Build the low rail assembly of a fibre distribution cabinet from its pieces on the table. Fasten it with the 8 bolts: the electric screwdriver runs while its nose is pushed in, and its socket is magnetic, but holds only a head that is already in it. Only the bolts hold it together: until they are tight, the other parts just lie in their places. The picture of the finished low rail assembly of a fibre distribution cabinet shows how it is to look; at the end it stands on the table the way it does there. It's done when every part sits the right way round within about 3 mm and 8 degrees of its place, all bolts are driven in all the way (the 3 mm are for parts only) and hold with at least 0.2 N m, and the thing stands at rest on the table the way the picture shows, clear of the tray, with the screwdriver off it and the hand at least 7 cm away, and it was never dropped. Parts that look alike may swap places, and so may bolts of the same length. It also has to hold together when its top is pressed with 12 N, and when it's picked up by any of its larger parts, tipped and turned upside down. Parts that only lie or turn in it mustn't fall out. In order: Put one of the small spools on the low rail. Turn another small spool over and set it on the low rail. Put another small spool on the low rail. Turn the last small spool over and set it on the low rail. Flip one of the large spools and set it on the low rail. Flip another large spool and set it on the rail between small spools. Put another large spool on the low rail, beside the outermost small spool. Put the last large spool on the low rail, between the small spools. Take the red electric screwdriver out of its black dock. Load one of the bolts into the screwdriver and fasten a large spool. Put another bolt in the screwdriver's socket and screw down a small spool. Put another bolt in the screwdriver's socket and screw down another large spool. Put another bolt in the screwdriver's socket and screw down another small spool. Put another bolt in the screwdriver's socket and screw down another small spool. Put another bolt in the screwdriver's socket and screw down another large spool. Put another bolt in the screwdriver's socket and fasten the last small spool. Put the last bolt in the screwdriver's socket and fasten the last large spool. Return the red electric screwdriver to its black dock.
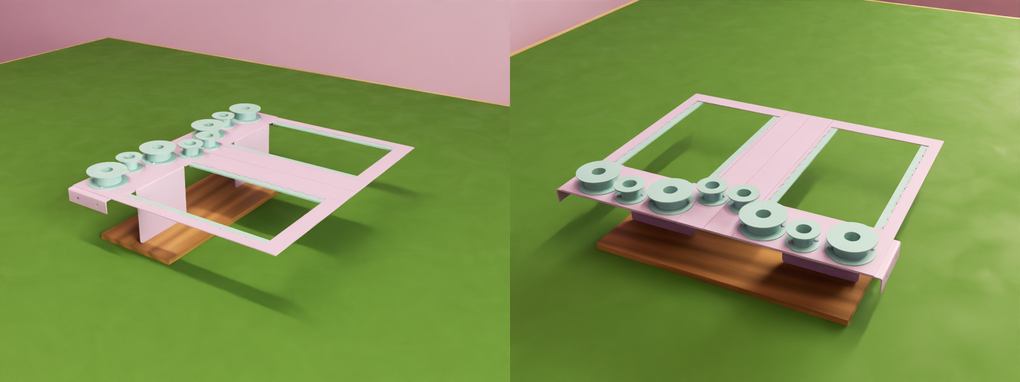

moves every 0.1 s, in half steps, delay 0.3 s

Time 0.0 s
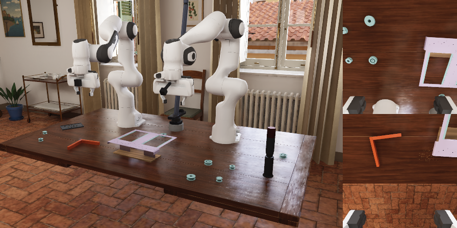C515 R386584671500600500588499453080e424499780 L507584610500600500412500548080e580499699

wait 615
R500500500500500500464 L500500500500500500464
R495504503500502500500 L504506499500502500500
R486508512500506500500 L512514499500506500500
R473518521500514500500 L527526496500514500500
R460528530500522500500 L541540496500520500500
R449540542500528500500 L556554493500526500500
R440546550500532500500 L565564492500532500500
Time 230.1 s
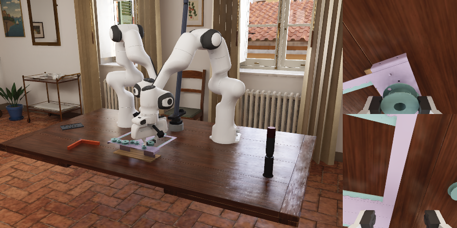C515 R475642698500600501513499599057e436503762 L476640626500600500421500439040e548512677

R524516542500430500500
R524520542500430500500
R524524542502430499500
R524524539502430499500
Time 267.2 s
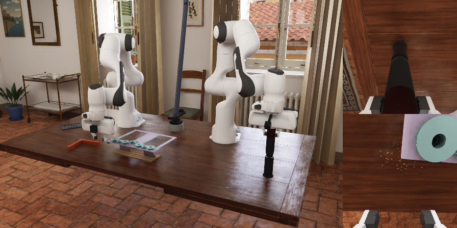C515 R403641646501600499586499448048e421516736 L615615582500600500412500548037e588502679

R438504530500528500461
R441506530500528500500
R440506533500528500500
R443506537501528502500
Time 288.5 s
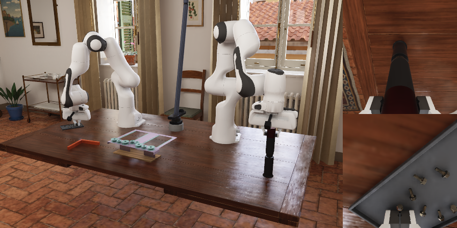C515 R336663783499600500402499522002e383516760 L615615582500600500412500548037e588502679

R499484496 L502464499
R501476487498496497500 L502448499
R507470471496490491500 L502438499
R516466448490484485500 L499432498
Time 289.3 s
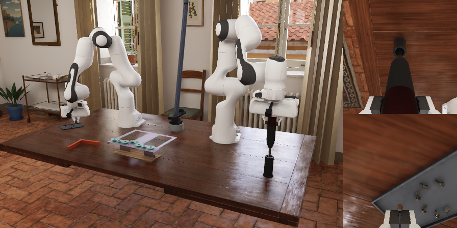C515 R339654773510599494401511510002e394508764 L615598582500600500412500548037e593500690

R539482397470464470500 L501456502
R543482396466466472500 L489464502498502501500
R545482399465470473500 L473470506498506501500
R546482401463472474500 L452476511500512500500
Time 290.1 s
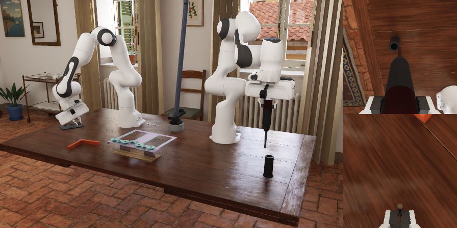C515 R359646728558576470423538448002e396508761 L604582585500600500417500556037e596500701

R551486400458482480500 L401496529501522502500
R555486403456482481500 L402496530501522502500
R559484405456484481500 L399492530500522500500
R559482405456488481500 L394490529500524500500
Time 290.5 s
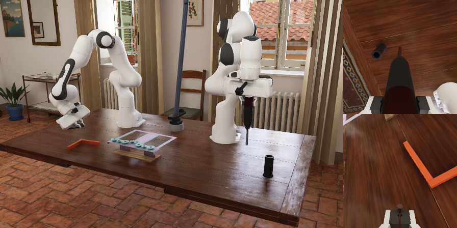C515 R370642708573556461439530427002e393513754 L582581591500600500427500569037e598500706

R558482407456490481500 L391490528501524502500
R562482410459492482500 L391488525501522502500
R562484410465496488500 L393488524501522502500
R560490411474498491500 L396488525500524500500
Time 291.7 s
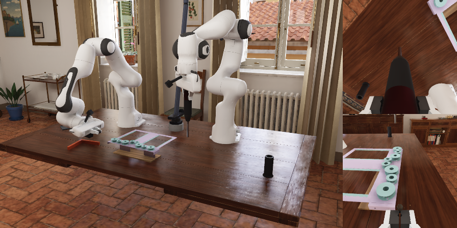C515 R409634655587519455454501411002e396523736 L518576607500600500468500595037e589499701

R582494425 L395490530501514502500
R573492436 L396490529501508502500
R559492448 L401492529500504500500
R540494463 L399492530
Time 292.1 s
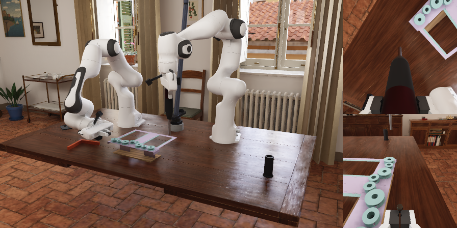C515 R428632637587519455454500411002e403526730 L493575615500600500482500598037e580499696

R526494478 L396492529498502501500
L397492526
L400490527
R499500498 L401494526
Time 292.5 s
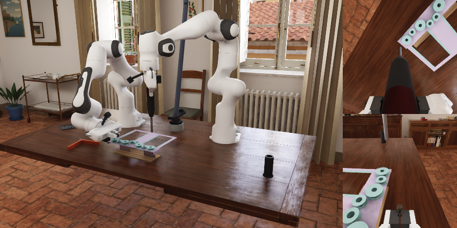C515 R436630631587520454453500412002e407527727 L474574620501600500483500599037e569501690

L400494527
L400494527
L406492525
L426496516
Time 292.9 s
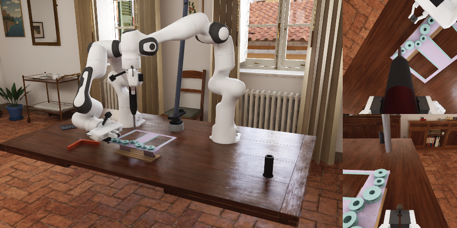C515 R436630630586520454453500412002e407527727 L453573626501600500483500599037e556506685

L451500509
L473504504e478512500
L489504502
L498502501
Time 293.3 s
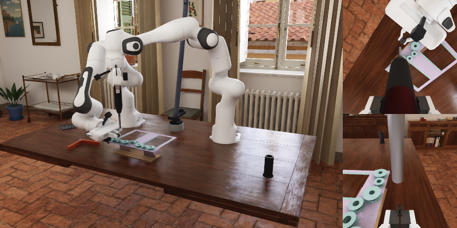C515 R436630630586519454453500412002e407527727 L436572630500600500483500599037e545512681

L500500500
hold
hold
hold
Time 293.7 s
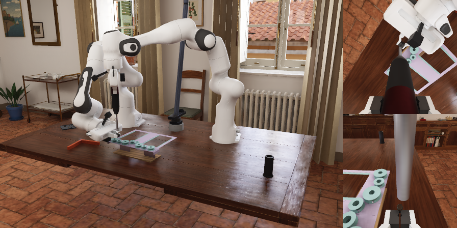C515 R436630630586519454453500412002e407527727 L435573630500600500483500599037e543513681

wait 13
L502498499500504500500
L503498498500510500500
L504496499500520500500
L503498501500528500500
L501498502500534500500
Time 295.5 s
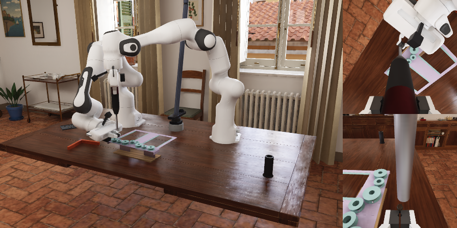C515 R436630630586519454453500412002e407527727 L435574630500600500486500599037e543513681

L500500500500534500500
L500500500500534500500
L502500499500534500500
L503500501500536500500
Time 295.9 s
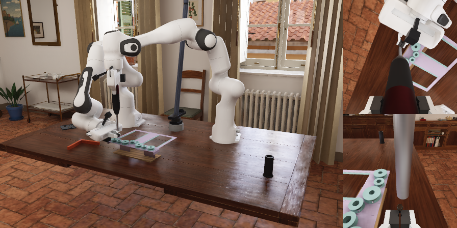C515 R436630630586519454453500412002e407527727 L436574630500600500508500600037e544513681

L503500501500536500500
L501500502500534500500
L500500500500534500500
L500498500500534500500
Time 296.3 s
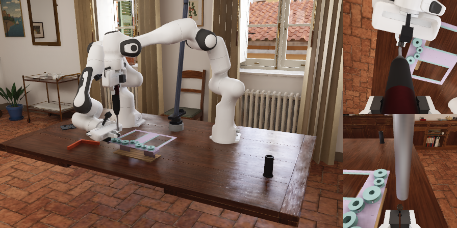C515 R436630630586519454453500412002e407527727 L436574630500600500534500594037e544512681

L502498499500534500500
L502498499500534500500
L500500500500534500500
L501500502500534500500
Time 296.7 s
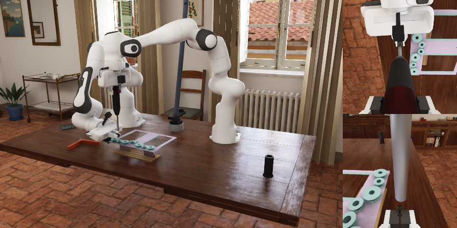C515 R436630630586519454453500412002e407527727 L436575630500600500557500582037e545512680

L501500502500534500500
L500498500500534500500
L500498500500534500500
L502502499500530500500
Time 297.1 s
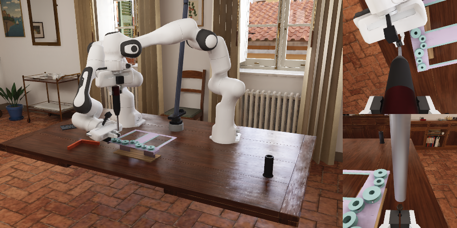C515 R436630630586519454453500412002e407527727 L436575630500600500577500564037e545512680

L502504499500522500500
L500508500500514500500
L500508500
hold
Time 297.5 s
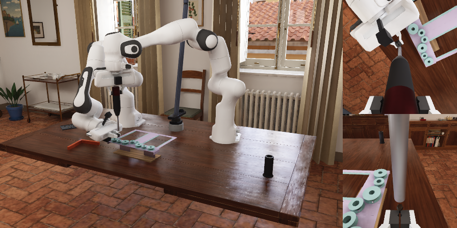C515 R436630630586519454453500412002e407527727 L436576630500600500590500544037e545512679

R500498500 L500500500
hold
hold
hold
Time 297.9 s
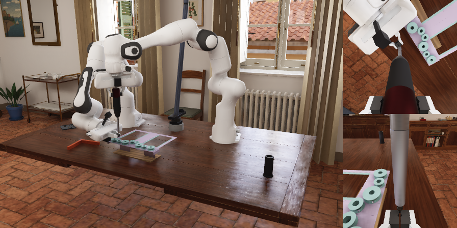C515 R436630630586519454453500412002e407527727 L436577630500600500592500540037e545512679

Le505502489
hold
hold
hold
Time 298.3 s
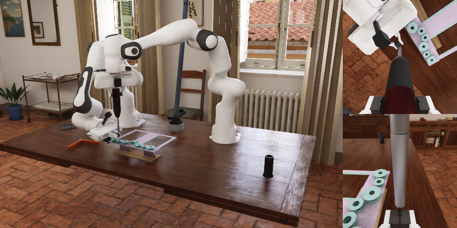C515 R436630630586519454453500412002e407527727 L436578630500600500592500540037e546513678

L500496500
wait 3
L500498500
L500500500
L500502500
L500504500
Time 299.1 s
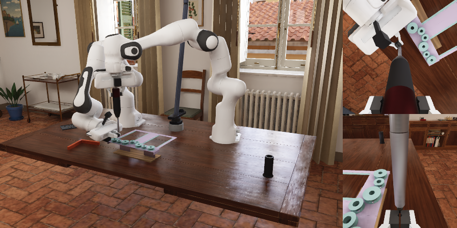C515 R436630630586519454453500412002e407527727 L436577630500600500592500540037e546513678

L500504500
L500504500500496500500
L500502500500482500500
L500500500500468500500
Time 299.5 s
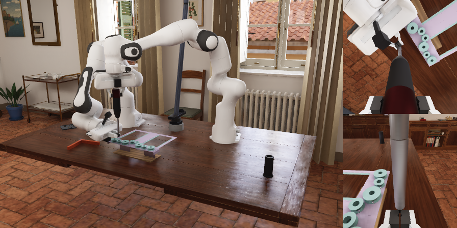C515 R436630630586519454453500412002e407527727 L436579630500600500592500540037e546513678

L501498502500462500500
L503498501500462500500
L502498499500462500500
L502500499502462499500
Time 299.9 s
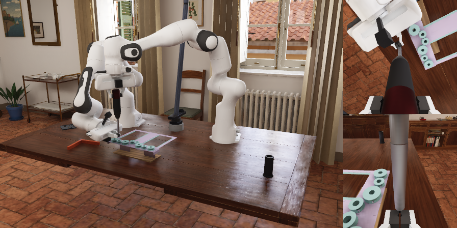C515 R436630630586519454453500412002e407527727 L436579630500600500579500561037e546513678

L500500500500462500500
L500498500500462500500
L500498500500462500500
L500498500500462500500
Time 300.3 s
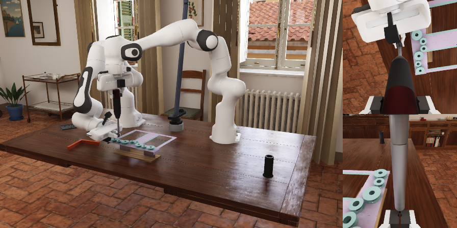C515 R436630630586520454453500412002e407527727 L437579630500600500561500579037e546512678

L500496500500462500500
L500496500500462500500
L500498500500462500500
L498498501500462500500
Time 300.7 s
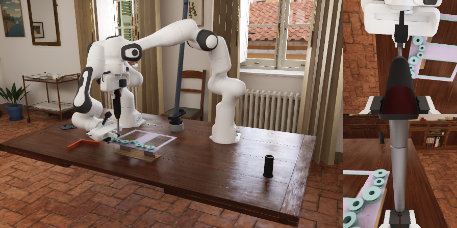C515 R436630630587519454453500412001e407527727 L437579630500600500536500593037e545512679

L500498500500462500500
L500498500500462500500
L500498500500462500500
L500498500500466500500
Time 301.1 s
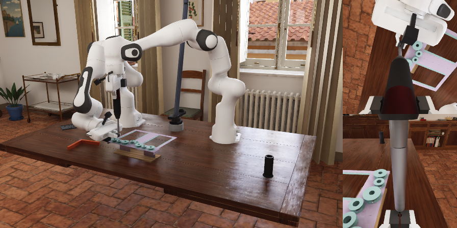C515 R436630630586519454453500412002e407527727 L437579630500600500507500600037e545513679

L500498500500480500500
hold
hold
hold
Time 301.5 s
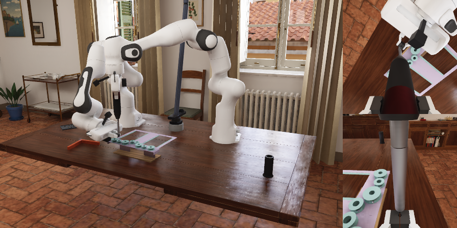C515 R436630630586519454453500412001e407527727 L437579630500600500483500599037e545512680

Le504500492
hold
R500500500
hold
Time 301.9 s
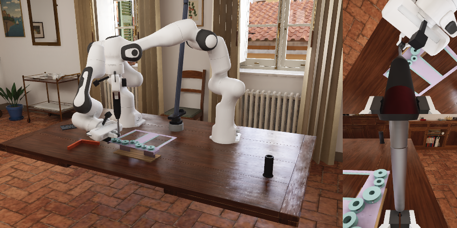C515 R436630630586519454453500412002e407527727 L437579630500600500484500599037e545513679

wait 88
R500500500500500500514
R500500500500500500509
hold
hold
